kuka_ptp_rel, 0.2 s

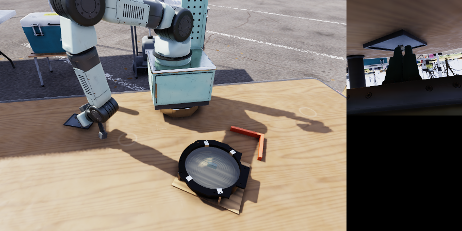R joints 52 66 0 121 78 -54 10, 82 -427 31, -57 -55 -61, 69 -72 0, 6. Camera 814 -186 591, -77 16 -62, 18 98 2

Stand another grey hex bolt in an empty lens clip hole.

PTP_REL {A1 -0.02, A2 -5.23, A3 0.51, A4 6.77, A5 -10.08, A6 2.71, A7 2.14}
GRIP(0.0)
